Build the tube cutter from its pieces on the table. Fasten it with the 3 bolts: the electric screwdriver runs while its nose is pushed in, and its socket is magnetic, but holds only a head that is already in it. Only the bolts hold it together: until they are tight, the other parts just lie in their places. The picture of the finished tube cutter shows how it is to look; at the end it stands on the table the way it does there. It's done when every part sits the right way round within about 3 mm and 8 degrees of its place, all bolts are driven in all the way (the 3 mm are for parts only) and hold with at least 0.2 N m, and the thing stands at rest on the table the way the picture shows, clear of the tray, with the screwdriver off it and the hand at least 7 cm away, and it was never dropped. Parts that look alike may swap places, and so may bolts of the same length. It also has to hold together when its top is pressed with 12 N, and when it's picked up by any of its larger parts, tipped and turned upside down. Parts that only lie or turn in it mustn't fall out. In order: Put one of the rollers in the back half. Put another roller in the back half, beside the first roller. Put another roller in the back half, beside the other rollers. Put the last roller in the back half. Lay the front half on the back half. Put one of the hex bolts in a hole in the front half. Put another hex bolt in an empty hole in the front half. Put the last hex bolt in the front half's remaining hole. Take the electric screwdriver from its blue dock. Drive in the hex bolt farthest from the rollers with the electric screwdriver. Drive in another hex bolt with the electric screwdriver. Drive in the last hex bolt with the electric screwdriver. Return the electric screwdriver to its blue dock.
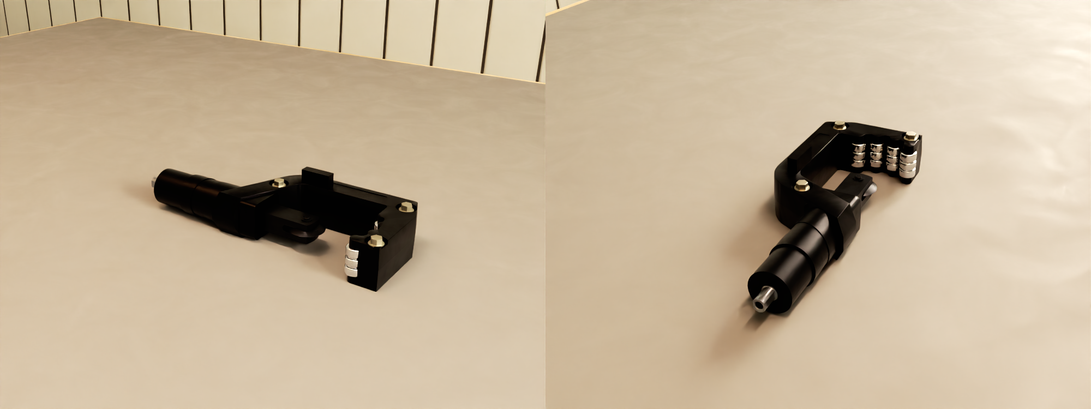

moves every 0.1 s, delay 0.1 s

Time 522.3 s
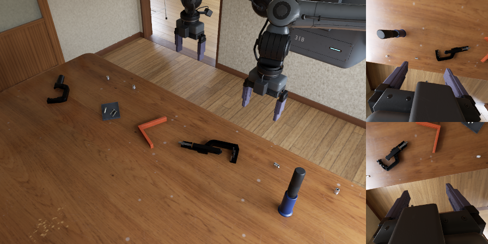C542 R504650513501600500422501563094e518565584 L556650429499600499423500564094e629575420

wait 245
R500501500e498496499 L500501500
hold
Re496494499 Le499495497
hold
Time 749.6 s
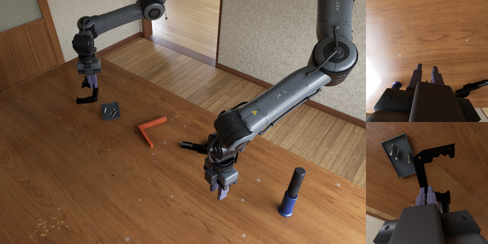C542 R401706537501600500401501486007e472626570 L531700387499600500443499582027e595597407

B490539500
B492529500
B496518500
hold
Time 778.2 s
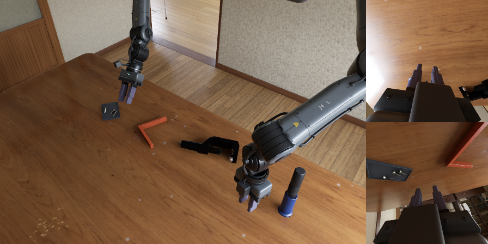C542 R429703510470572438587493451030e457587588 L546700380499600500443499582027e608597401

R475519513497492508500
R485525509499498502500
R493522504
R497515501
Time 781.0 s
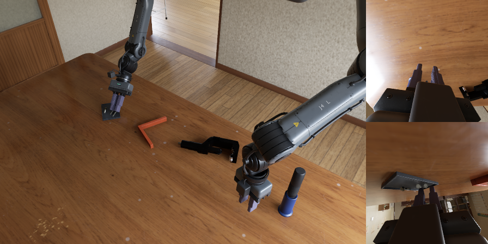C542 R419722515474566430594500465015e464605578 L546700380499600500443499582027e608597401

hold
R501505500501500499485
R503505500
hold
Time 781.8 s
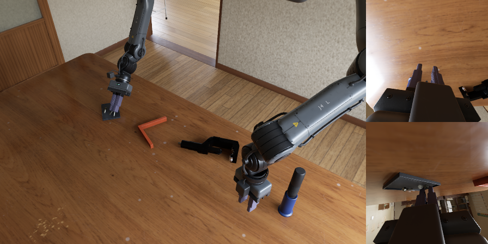C542 R418722515473566430594501465009e464605578 L545700380498600500443499582027e608597401

hold
hold
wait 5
R504499499
R504490499
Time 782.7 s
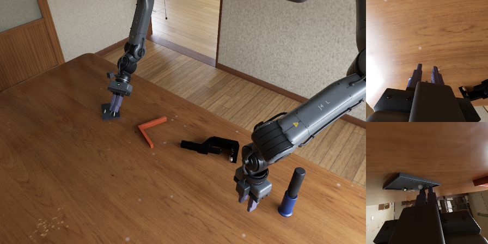C542 R418722515473566430594501465009e464604578 L546700380499600500443499582027e608597401

R506477499
R508462496
R516465493500504495500
R497516501500500500500
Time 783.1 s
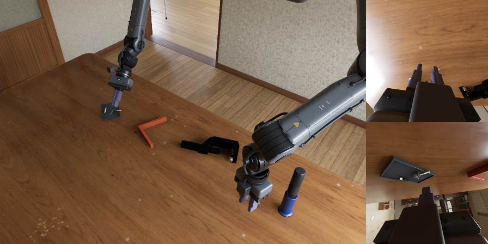C542 R422710514474567431593500464000e458591586 L546700380498600500443499582027e608597401

hold
R498512501 L502500499
hold
hold
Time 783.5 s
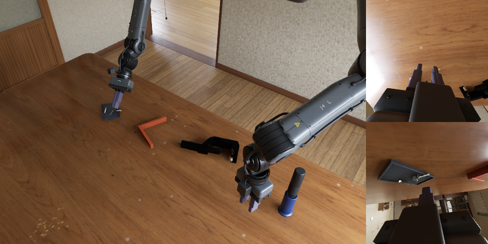C542 R420715514474567431594501465000e461598582 L546700380499600500443499582027e608597401

hold
hold
hold
hold
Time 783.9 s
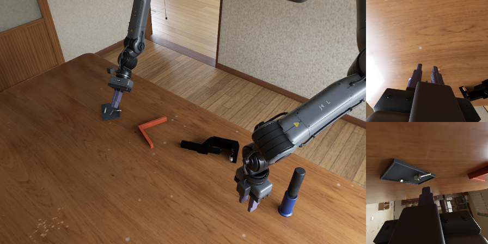C542 R420716514474567431594501465000e461598582 L546700380499600500443499582027e608597401

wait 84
R500497500
R500490500
R500482500
R500477501
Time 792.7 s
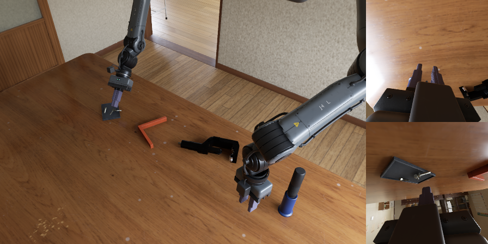C542 R420713514474567431594501465000e459595585 L546700380499600500443499582027e608597401

R500477501
R500482500
R500489499
R501495500
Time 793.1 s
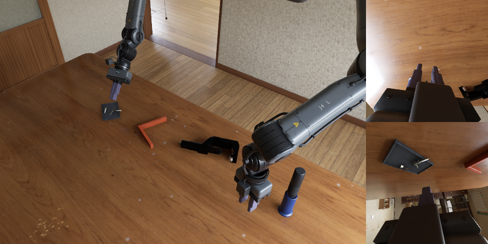C542 R420704514473567431594501465000e457587588 L546700380499600500443499582027e608597401

hold
R500500500
hold
hold
B501498500
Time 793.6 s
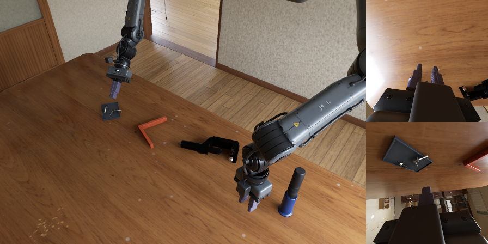C542 R420703514474567431594501465000e457587588 L546700380499600500443499582027e608597401

B504489500
B508474500
B512460499
B515454499
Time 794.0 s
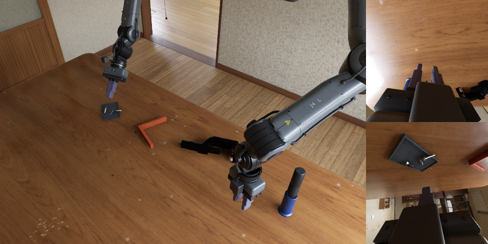C542 R411703518473567431594501465000e447587592 L536700384498600500443499582027e598597405

B515455499
B512464500
B507478500
hold
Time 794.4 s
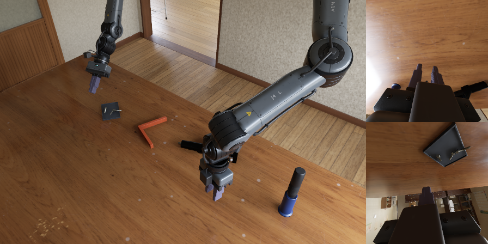C542 R394703525473567431594501465000e431587598 L519700390498600500444499583027e582597411

hold
hold
hold
hold
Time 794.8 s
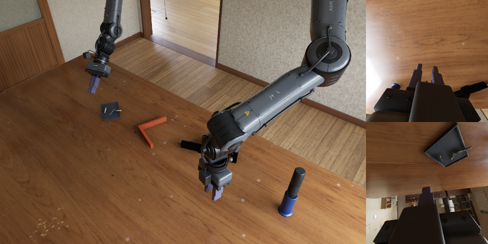C542 R395703524473567431594500465000e432587598 L520700390499600500444499583027e582597411

hold
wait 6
R501500500500499500530
R509500498500494500500
R518501495500488500500
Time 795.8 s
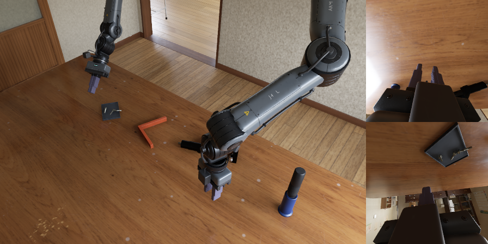C542 R395703524475567430594501466000e432587598 L520700390499600500444499583027e582597411

R525505492500483500500
R528511491499480500500
R520519495499486500500
R510524498
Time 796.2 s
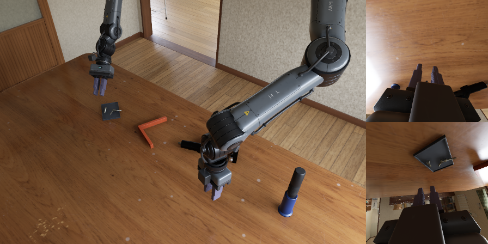C542 R406707521493566426600501491030e432591595 L520700390499600500444499583027e582597411

R504521499
R501514499
R499507500
hold
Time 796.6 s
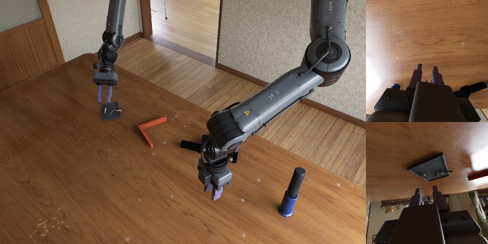C542 R408714520494566425600500493030e434597592 L520700390499600500444499583027e582597411

hold
hold
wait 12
R500501500500500500485
R500507500500499500500
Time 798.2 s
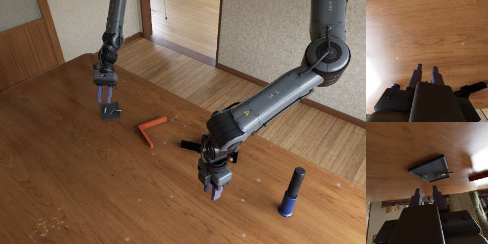C542 R407715521494566425600501492030e434597592 L520700390499600500444499583027e582597411

R501514500
R502516500500499500500
R502514500
R502511500
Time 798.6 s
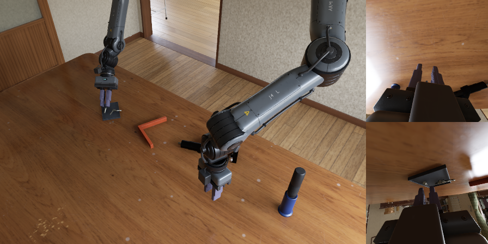C542 R408721521495566425600500494015e437603588 L520700390499600500444499583027e582597411

R502509500
R501505500
hold
hold
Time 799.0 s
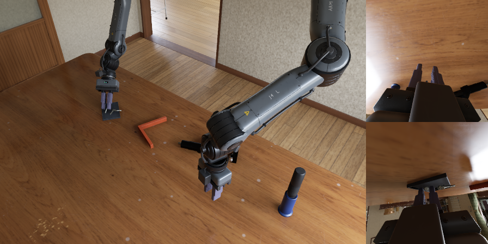C542 R409723521495566425600501494015e438605587 L520700390499600500444499583027e582597411

R500500500500500500485
hold
hold
hold
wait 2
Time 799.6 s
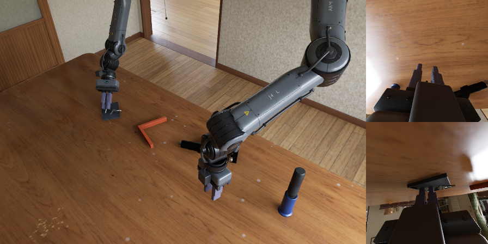C542 R408723521495566425600501494011e438605587 L520700390499600500444499583027e582597411

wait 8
R500497500
R500488500
R500476500
R504464498
R511461495501502497500
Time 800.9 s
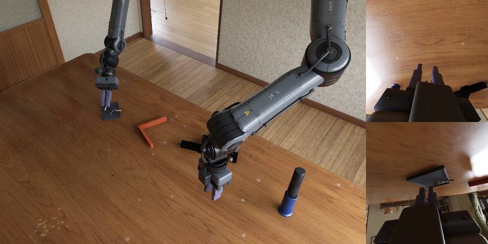C542 R409716520495567426600501494011e434595593 L520700390499600500444499583027e582597411

R522469490502507489500
R531480485502512482500
R538490481503516478500
R542496480505517475500
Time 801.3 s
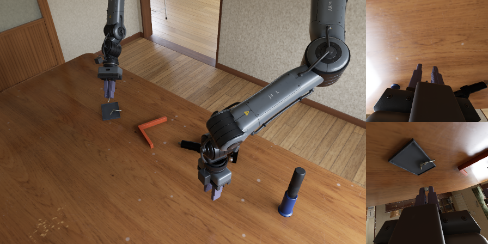C542 R420704515498570428596482480011e431587598 L520700390499600500444499583027e582597411

R545499478505517475500
R545501477504518476500
R547502477504518476500
R547501476505518476500
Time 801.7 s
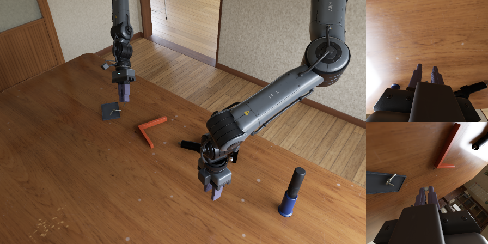C542 R440704506506574433574452454011e433591596 L520700390499600500444499583027e582597411

R546500476507518478500e503515488
R545499477509519479500
R544499478509519478500
R544500478509519478500
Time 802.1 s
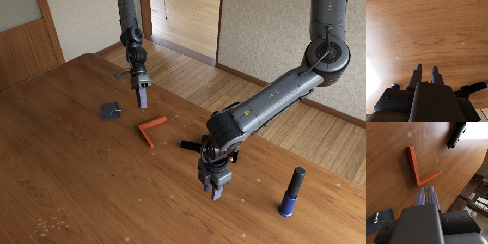C542 R460704496513578439538439431011e435598591 L520700390499600500444499583027e582597411

R544501478509519479500
R545500477509520479500
R546500477509520479500
R546500477510520480500
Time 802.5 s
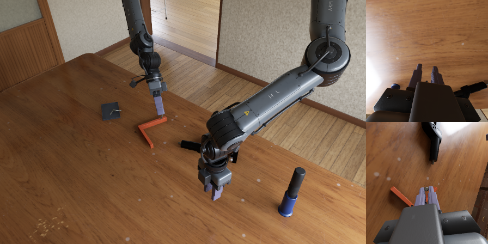C542 R480704486522580444495444418011e441609584 L520700390499600500444499583027e582597411

R545501478512520481500
R545501478513520482500
R545500479513520482500
R544500480513521482500e525522477
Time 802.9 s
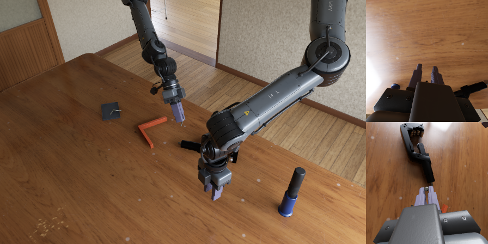C542 R501704476529582451456466417011e451620574 L520700390499600500444499583027e582597411

R539501481514522481500
R535503482512520483500
R530508486508513488500
R523511490504507494500
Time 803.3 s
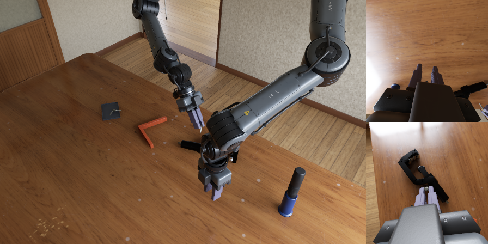C542 R518706468537582457427496431011e462628565 L520700390499600500444499583027e582597411

R511513494
R503512498
hold
R499502501
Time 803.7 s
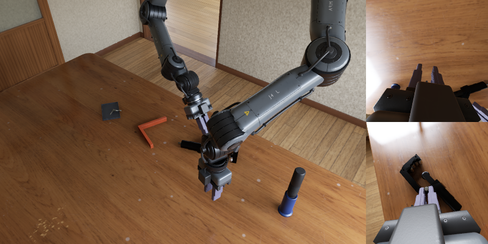C542 R522711466537582457425500434011e466630563 L520700390499600500444499583027e582597411

hold
hold
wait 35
R500501500
R499505501
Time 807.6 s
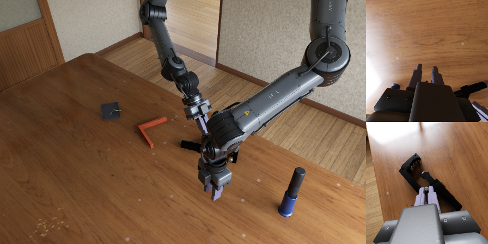C542 R522711466537582457425500434011e466630563 L520700390499600500444499583027e582597411

R499508501
R500505501
hold
R500500500
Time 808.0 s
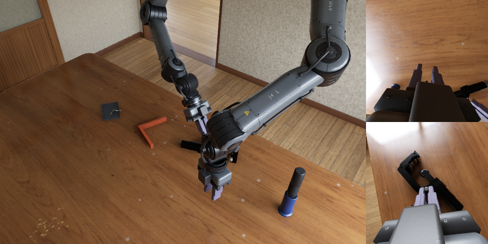C542 R522713467537582457425500434011e466630563 L520700390499600500444499583027e582597411

hold
R500500500
hold
R500501500
R500502500
R500502501
